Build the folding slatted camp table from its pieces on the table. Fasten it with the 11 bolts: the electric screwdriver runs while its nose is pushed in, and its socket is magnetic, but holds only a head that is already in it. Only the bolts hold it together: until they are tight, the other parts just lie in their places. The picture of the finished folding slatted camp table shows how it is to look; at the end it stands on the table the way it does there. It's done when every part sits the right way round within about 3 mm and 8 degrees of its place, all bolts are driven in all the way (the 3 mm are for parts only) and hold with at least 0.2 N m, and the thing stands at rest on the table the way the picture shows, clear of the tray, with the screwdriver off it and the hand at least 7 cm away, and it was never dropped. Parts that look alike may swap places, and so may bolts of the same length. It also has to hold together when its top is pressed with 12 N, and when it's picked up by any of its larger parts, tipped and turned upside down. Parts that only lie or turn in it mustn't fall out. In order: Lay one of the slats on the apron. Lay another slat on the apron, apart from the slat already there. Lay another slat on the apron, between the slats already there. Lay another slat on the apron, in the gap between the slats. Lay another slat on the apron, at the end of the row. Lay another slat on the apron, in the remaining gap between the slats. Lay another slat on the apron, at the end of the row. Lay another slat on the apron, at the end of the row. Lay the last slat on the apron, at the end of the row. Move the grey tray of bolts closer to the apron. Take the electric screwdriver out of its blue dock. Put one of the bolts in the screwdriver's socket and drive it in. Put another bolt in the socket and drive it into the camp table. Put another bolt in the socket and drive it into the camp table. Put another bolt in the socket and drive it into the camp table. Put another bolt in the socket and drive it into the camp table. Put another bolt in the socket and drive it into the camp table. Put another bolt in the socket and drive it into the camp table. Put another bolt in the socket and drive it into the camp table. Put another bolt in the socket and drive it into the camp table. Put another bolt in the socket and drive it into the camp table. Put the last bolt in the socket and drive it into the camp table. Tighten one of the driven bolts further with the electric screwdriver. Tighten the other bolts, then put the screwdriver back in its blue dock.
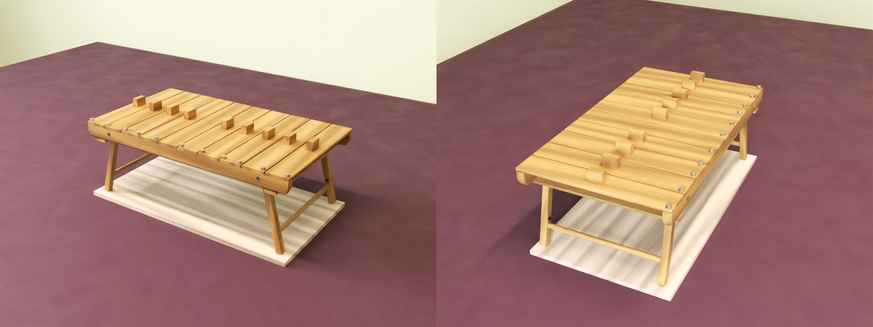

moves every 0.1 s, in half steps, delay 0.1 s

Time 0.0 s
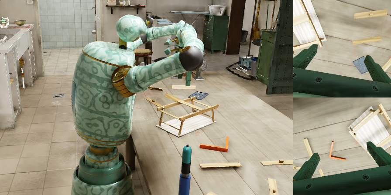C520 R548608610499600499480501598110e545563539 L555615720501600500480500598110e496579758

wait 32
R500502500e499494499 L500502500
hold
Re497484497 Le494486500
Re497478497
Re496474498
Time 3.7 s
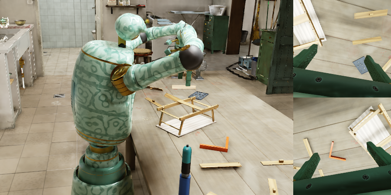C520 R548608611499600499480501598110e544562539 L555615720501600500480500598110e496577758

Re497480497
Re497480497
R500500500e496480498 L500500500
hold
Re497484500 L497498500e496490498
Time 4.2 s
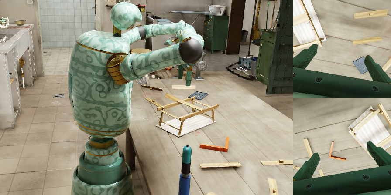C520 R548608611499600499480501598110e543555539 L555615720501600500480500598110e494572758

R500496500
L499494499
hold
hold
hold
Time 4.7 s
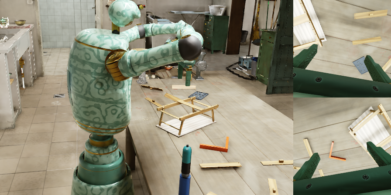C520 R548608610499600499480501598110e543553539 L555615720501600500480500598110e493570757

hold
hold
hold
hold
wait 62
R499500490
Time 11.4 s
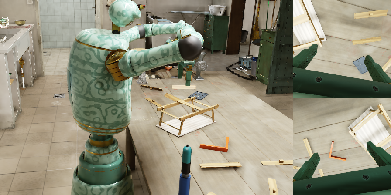C520 R548608611499600499480501598110e543553539 L555615720501600500480500598110e493570757

R499500476
R503498451500506500500
R510498425500514500496
R512500407500526500500
R510502400500542500495
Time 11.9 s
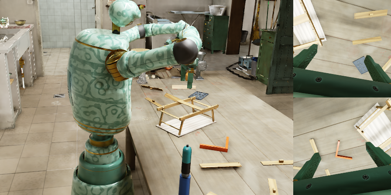C520 R550608598499600500487500599106e538555529 L555615720501600500480500598110e493570757

R510502397500558500500
R510502397497568500496
R512504399497572500500
R513506397499574501496
R515506399499576501500
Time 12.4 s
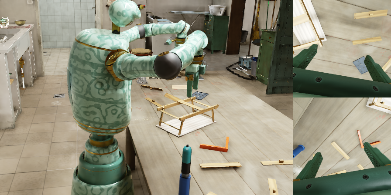C520 R554609571499600501542500591093e521563510 L555615720501600500480500598110e493570757

R514506407497576500495
R514508413497576500500
R516514414497576500496
R515516417497574500500
R515514420497574500496
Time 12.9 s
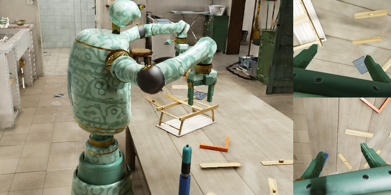C520 R559612548499600501591501542084e508573500 L555615720501600500480500598110e493570757

R512512423499576499500
R510514422499576499495
R508518421499574501500
R511520421499576501496
R515522426499576499500
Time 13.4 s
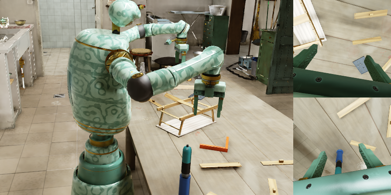C520 R563617525499600502595502467071e499580497 L555615720501600500480500598110e493570757

R515522428499576499495
R514522430497574500500
R514524430497574500496
R511528430499574499500
R508532432499574499496
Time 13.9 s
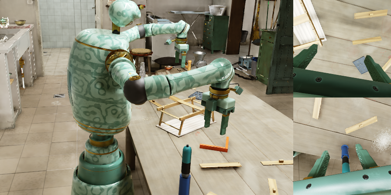C520 R567623507500600502557502418062e497581496 L555615720501600500480500598110e493570757

R506534434499574499500
R511536432499574499495
R511540432497574500500
R506546434497576500496
R502552438499574499500
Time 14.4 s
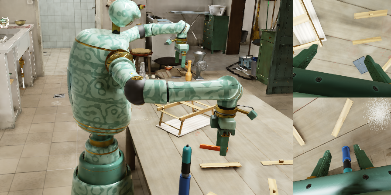C520 R570633489500600501491501400049e497582497 L555615720501600500480500598110e493570757

R499560441499574499496
R498570442499572499500
R500580445499566499500
R501586455499550499500
R500588467499532499500
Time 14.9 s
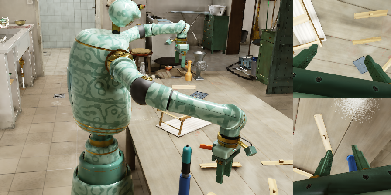C520 R570652473500600501433501425045e502582498 L555615720502600500480500598110e493570757

R499574482499518499500
R500552492
R503528497
R503510500
hold
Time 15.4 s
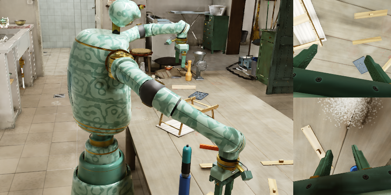C520 R570667470500600500425500433045e510585501 L555615720501600500480500598110e493570757

hold
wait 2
B499498502
B497494505
B496491508
B494487511
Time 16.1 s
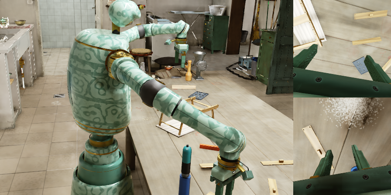C520 R571666470501600500426500433045e510585500 L554615720501600500479500598110e492570757

B492484514
B491481517
B489477519
R499500499 B488474522
B487472525
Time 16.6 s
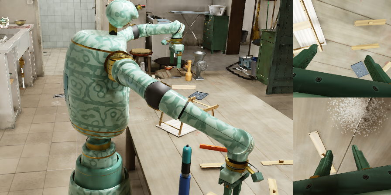C520 R578667466501600500430500428045e516585492 L545615715501600500473500596110e480570746

B486468527
B485466528
B483463531
B482461534
B482460535
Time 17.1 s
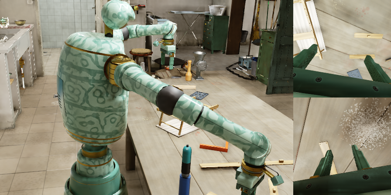C520 R589667462501600500438500422045e525585483 L533615707501600500464500593110e466570733

B481457537
B480456537
B479455538
B479454539
B480453540
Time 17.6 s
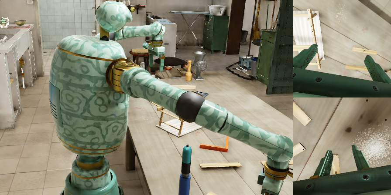C520 R606667458501600500449500414045e539585470 L516615692501600501451500587110e447570710

B479453541
B479453540
B479452540
B479453539
B480455539
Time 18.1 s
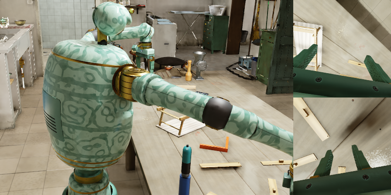C520 R624666456501600500462500407045e557585458 L501615675501600501439500579110e429570681

B480455538
L499500501 B481457537
B482459535
B482461534
B482462532
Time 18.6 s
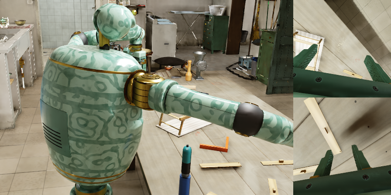C520 R642667458501600500476501403045e575585450 L489615656501600501428500570110e417570653

B484464530
B485467528
B486470526
B487473524
B489476521
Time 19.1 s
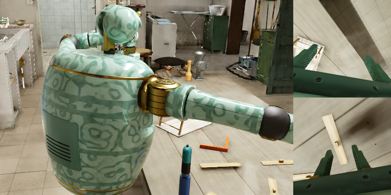C520 R656667460500600500487501401045e589585445 L482615641501600501421500561110e411570629

B490479518
B492482515
B493485512
B495489509
B497493506
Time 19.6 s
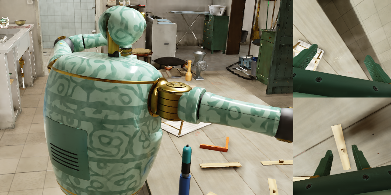C520 R664667462500600500493500400045e598585443 L478615631501600501417500556110e408570615

B498497503
hold
hold
hold
hold
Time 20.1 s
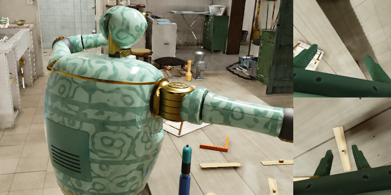C520 R665667463501600500494500400045e600585443 L477615630501600501416500555110e407570613

hold
hold
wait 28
R496502501500500500495
R489506502
R477514502500502500493
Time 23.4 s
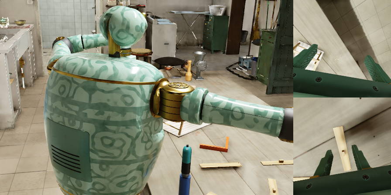C520 R664667463500600500494500400040e600585443 L477615630501600501416500555110e407570613

R467528503
R460540507500502500494
R460548507
R467550506501502499500
R480544502
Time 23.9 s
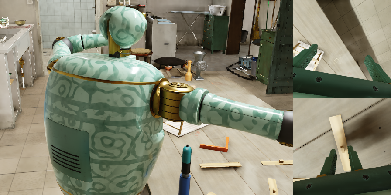C520 R656676464501600500493500400027e598586438 L477615630501600501416500555110e407570613

R489534500
R496522498
R499510499
hold
hold
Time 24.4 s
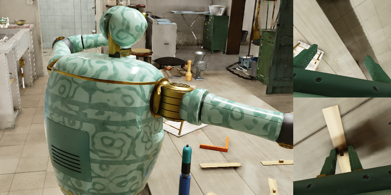C520 R653684464501600501492501400027e598587439 L477615630501600501417500555110e407570613

hold
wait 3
R500500500500500500473
hold
hold
hold
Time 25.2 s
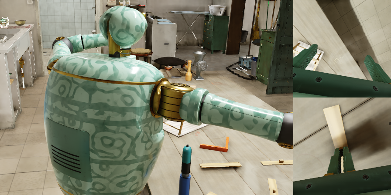C520 R653684464501600501492501400007e598587440 L477615630501600501416500555110e407570613

hold
hold
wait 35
R499492501
R497482503
R494464511500502500500
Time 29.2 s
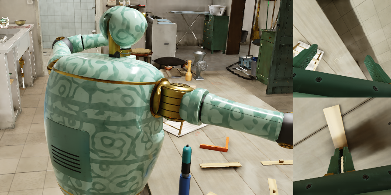C520 R653683465501600501492501400007e598587439 L477615630501600501416500555110e407570613

R488444522500506500500
R482430536500510500500
R474426549500516503500
R467430561500520503500
R464440570499522501500
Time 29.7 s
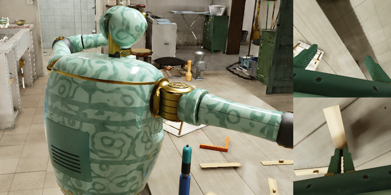C520 R649667473501600501483501402007e595584432 L477615630501600501416500555110e407570613

R458448578500524500500
R455458583501526501500
R455466583501524501500
R455470586499524501500
R453472590499524501500
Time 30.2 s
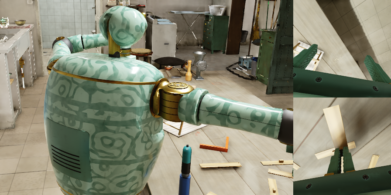C520 R637655494502600500461501408007e596583435 L477615630501600501416500555110e407570613

R455474589501522501500e521488549
R455474589501522501500
R455478589500522500500
R453484590500522500500e520492566
R450484596501522501500
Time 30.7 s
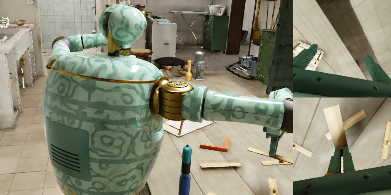C520 R624649518501600499442500418007e602581449 L477615630501600501416500555110e407570613

R452484595501520501500
R453484590500518500500
R455486589501518499500
R450490593501516499500
R449496589501512501500e497496585
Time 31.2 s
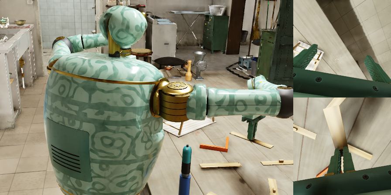C520 R611645543501600499428500430007e605579470 L477615630501600501417500555110e407570613

R454498579501508501500
R464496564
R476496544501502499500
R485498528
hold
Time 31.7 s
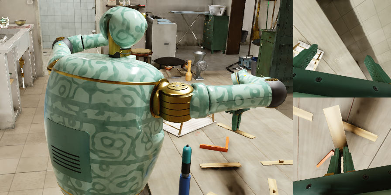C520 R601644561501600499425500434007e603579489 L477615630501600501416500555110e407570613

hold
hold
hold
hold
B501501500
B502502500
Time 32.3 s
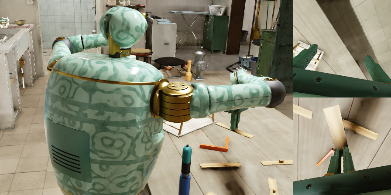C520 R600644562501600500425501434007e603579490 L477615630501600501416500555110e407570613

B504504500
B507507500
R499498501 B509509500
B510511500
B512513500
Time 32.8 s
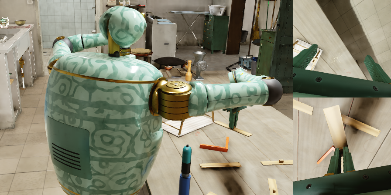C520 R599644566501600500425501434007e602579494 L476615635501600501416500555110e407570617

B514514500
B516516500
B518518500
B519519500
B521521500
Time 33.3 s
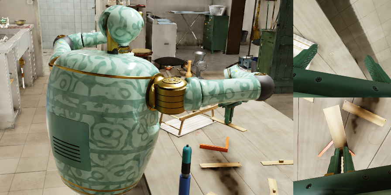C520 R597644578501600500425501434007e600579505 L474615646501600501416500555110e404570628

B522522499
B522523499
B523524500
B525525500
B525525500
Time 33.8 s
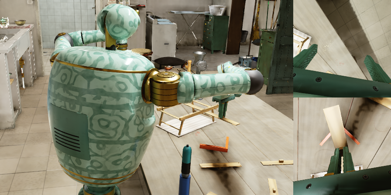C520 R593644594501600500425501434007e596579521 L470615663501600501417500555110e401570644

B525525500
B526526500
B526527500
B525526500
B525526500
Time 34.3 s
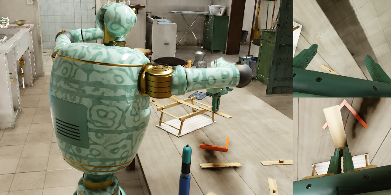C520 R589644614501600500425501434007e592579541 L467615682501600501417500555110e397570664

B525525500
B525525500
B523524500
B523523500
B522522500
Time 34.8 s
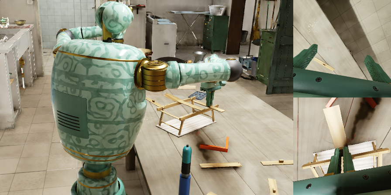C520 R586644632501600499425501434007e588579559 L463615701501600501417500555110e393570682

B520521500
B519520499
B518518500
B517516500
B515515500
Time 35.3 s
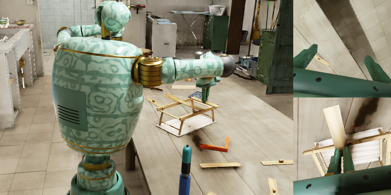C520 R583644647501600500425501434007e585579574 L460615715501600501417500555110e390570697

B512513500
B511511500
B509509500
B507507500
B505505500
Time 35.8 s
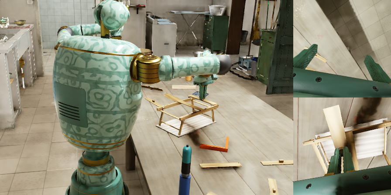C520 R581644655501600500425501434007e583579583 L458615724501600501417500555110e388570707

B503503500
hold
hold
hold
hold
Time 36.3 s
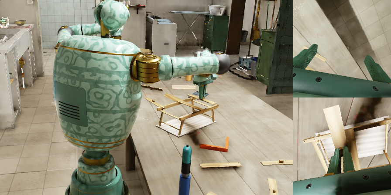C520 R581644657501600500425501434007e583579585 L458615725501600501417500555110e388570709

hold
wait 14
R494502505
R488506517
R479514530
R472524540
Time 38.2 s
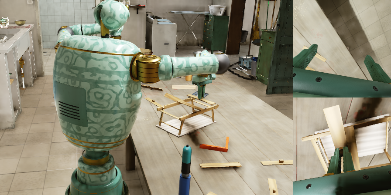C520 R579645659501600500424501434007e583579587 L458615725501600501417500555110e388570709

R472532540
R475536535
R482532525
R491524514
R496516507
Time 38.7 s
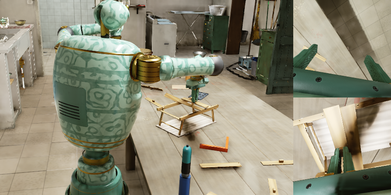C520 R573654668501600499425500434007e579584597 L458615725501600501417500555110e388570709

R497510503
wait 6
R499500499
R499502499
R499504499
R499506499
hold
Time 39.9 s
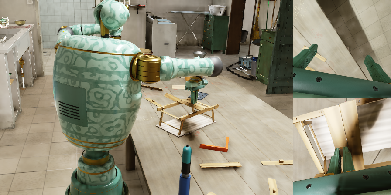C520 R572656669502600500425501434007e578585599 L458615725501600501417500555110e388570709

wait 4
R500504497
hold
R501504499
R500504500
R497504500
hold
R496502498
R496502496
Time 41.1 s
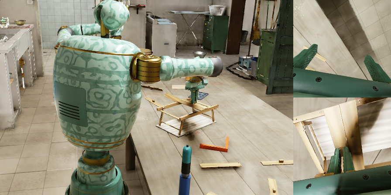C520 R572656669502600500425501434007e578585599 L458615725501600501417500555110e388570709

R499502496
hold
R500504497
R499504499
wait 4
R499502499500500503517
